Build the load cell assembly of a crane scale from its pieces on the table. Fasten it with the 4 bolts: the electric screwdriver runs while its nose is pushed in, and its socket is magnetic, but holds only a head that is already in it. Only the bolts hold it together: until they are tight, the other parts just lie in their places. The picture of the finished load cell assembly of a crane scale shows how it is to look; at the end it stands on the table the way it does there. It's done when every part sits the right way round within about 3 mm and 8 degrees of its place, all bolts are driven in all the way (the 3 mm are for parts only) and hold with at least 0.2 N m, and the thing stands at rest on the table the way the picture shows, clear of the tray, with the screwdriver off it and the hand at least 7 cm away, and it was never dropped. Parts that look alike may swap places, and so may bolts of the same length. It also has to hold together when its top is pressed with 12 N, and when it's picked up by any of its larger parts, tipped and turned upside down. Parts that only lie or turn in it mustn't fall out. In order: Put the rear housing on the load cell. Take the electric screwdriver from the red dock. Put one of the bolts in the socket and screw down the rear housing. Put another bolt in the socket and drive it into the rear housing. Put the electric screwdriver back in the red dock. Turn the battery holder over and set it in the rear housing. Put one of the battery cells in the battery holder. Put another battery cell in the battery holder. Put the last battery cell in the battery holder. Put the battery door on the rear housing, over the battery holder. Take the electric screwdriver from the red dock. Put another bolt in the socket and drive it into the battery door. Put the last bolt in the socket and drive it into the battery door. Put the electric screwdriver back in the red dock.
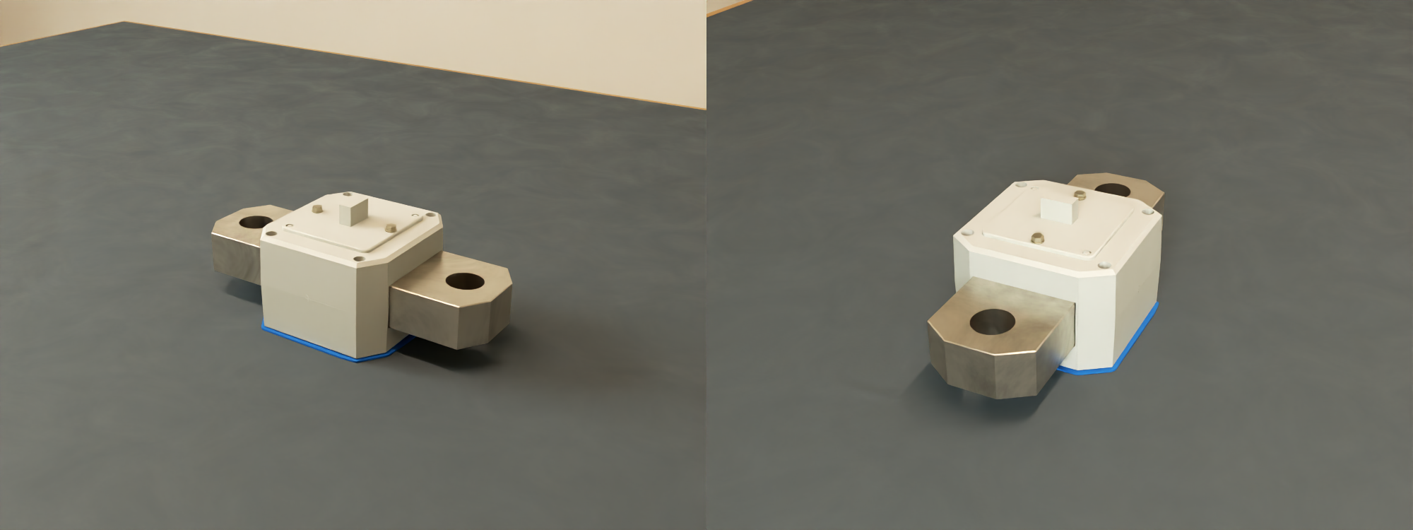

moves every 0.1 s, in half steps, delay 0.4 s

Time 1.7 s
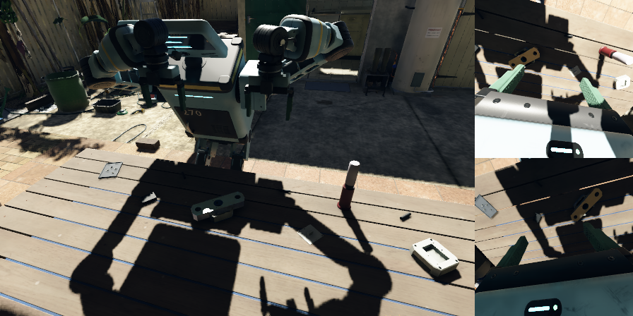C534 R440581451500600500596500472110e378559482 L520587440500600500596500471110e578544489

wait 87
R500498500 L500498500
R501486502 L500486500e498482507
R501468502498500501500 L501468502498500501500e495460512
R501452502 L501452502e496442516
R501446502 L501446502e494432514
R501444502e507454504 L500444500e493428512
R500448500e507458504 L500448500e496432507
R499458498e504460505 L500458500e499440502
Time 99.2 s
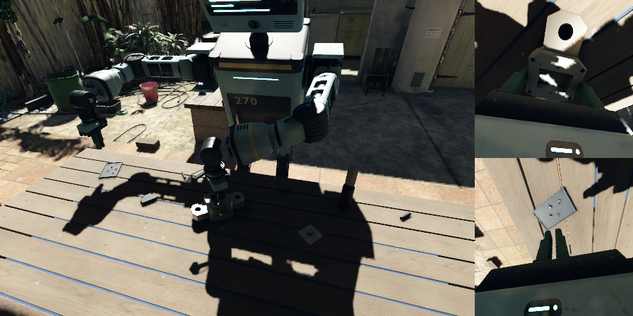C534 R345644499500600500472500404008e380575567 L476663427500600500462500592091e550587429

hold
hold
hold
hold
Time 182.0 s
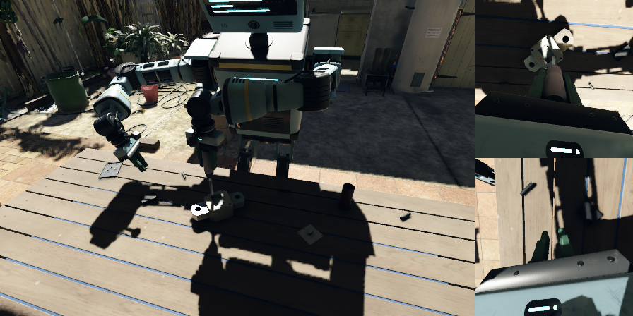C534 R394654472537593498495500400013e377580548 L471625430500600500410500544033e548564430

R398516542501494533500
R400516544499494534500
R405514544499494532500
R412514542500494527503
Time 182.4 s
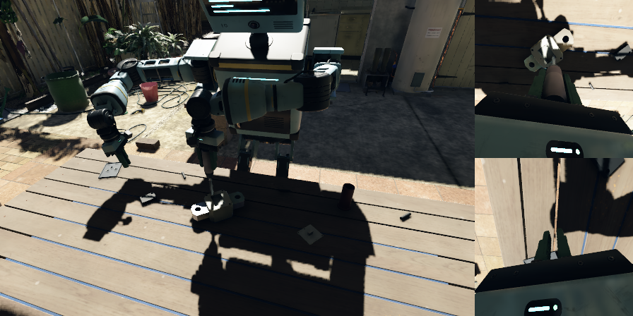C534 R372656482514599500500500400013e378578555 L471625430500600500410500544033e548564430

R425520534498496523500
R445528524499498519496
R471536515
R491534505
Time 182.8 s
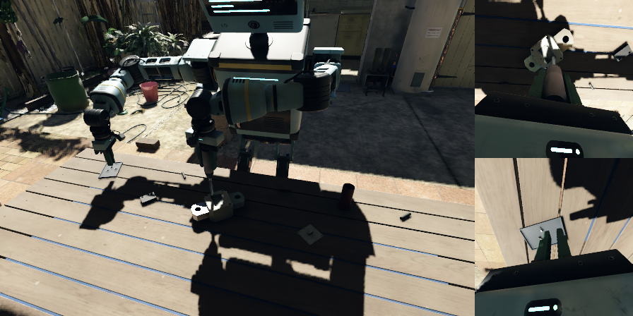C534 R353659490493600500504500400013e378577559 L471625430500600500410500544033e548564430

R500518500
R500504500
hold
hold
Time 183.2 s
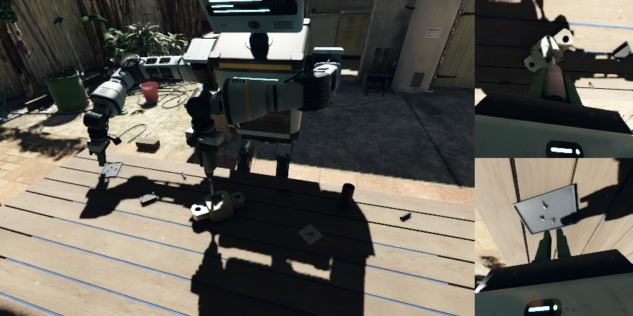C534 R341665496480598500506501400012e379577560 L471625430500600500410500544033e548564430

hold
hold
hold
hold
hold
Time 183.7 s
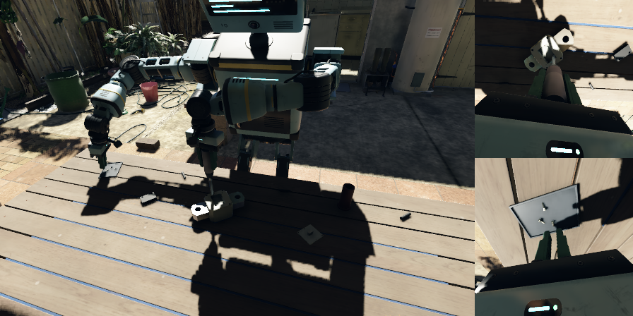C534 R341668496480598500506501400012e379577559 L471625430500600500410500544033e548564430

hold
hold
hold
hold
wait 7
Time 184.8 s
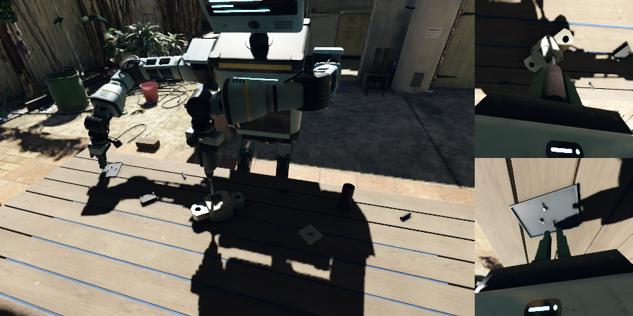C534 R341668496480598500505501400012e379577559 L471625430500600500410500544033e548564430

hold
hold
hold
hold
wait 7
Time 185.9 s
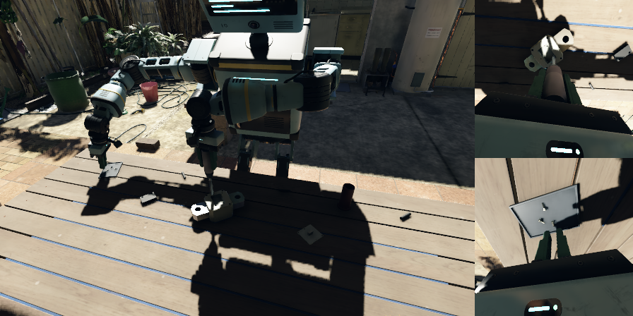C534 R341668496480598500505501400012e379577559 L471625430500600500410500544033e548564430

hold
hold
hold
hold
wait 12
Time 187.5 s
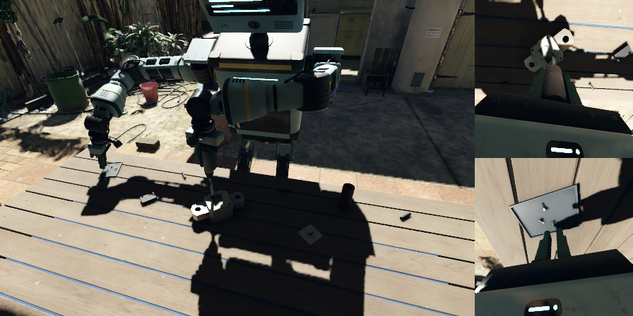C534 R341668496480598500505501400012e379577559 L471625430500600500410500544033e548564430

hold
hold
hold
hold
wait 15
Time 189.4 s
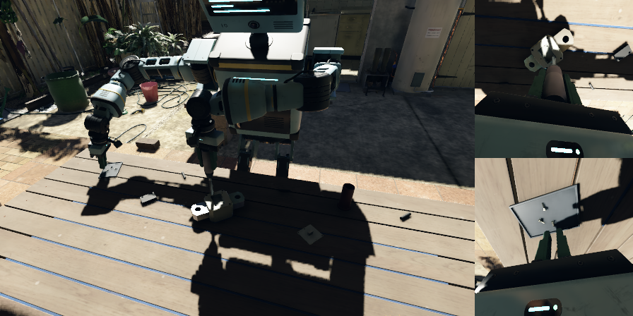C534 R341668496480598500505501400012e379577559 L471625430500600500410500544033e548564430

hold
hold
hold
hold
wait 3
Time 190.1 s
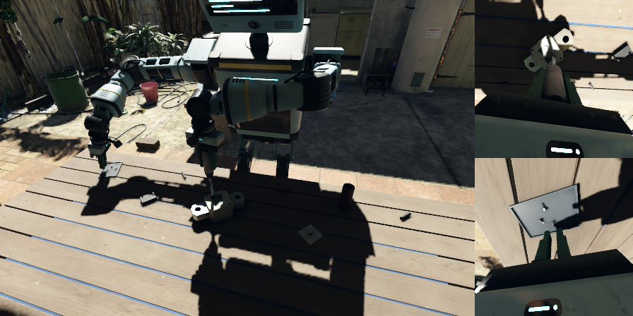C534 R341668496480598500505501400012e379577559 L471625430500600500410500544033e548564430

hold
hold
hold
hold
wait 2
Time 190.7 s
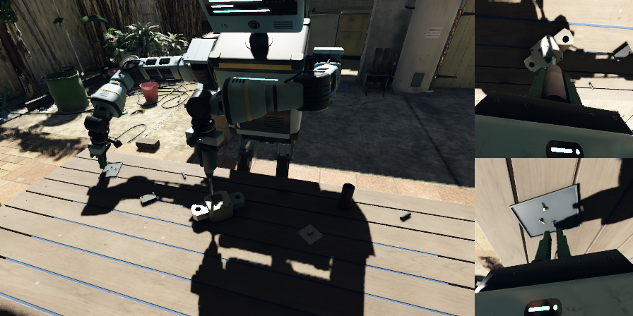C534 R341668496480598500505501400012e379577559 L471625430500600500410500544033e548564430

hold
hold
hold
hold
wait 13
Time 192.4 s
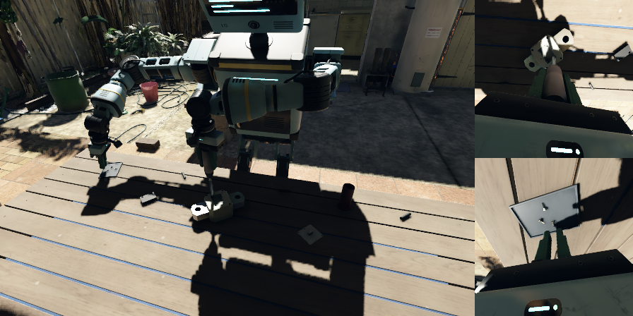C534 R341668496480598500505501400012e379577559 L471625430500600500410500544033e548564430

hold
hold
hold
hold
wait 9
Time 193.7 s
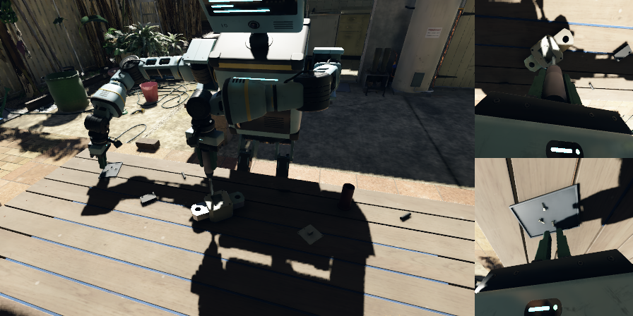C534 R341668496480598500505501400012e379577559 L471625430500600500410500544033e548564430

hold
hold
hold
hold
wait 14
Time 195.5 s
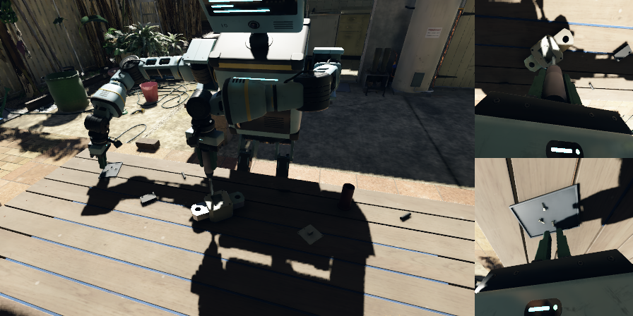C534 R341668496480598500505501400012e379577559 L471625430500600500410500544033e548564430

hold
hold
hold
hold
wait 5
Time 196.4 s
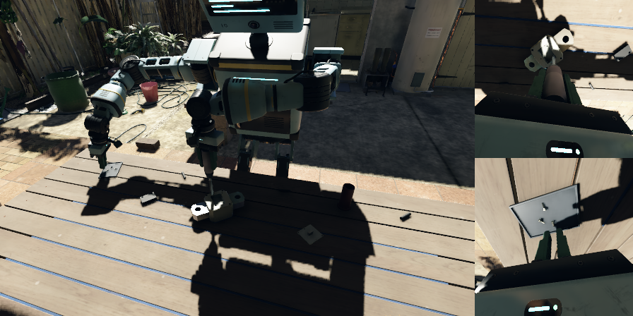C534 R341668496480598500505501400012e379577559 L471625430500600500410500544033e548564430

hold
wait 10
L500504500
L502514499
L504520501
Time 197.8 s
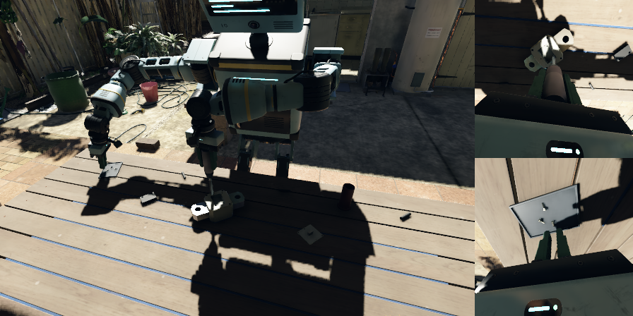C534 R341668496480598500505501400012e379577559 L471625430500600500410500544033e548564430

L504518499
L502510499
hold
hold
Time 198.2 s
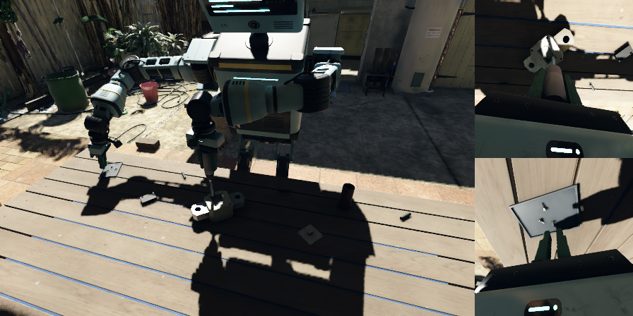C534 R341668496480598500505501400012e379577559 L471628430500600501410500544033e548566429

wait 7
L500500500
hold
L498500501
L498500499
hold
L498502499
hold
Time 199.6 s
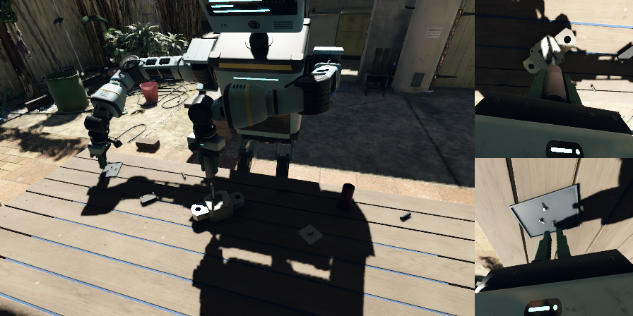C534 R341668496480598500505501400012e379577559 L472630430500600500410500544033e548566429

L498502501
hold
hold
L498506499
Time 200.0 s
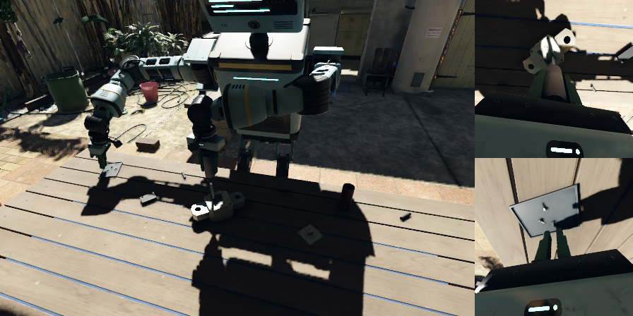C534 R341667496480598500505501400012e379577559 L471630430500600501410500544033e548567429

L498508501
L500498500500500500500
hold
L500494500
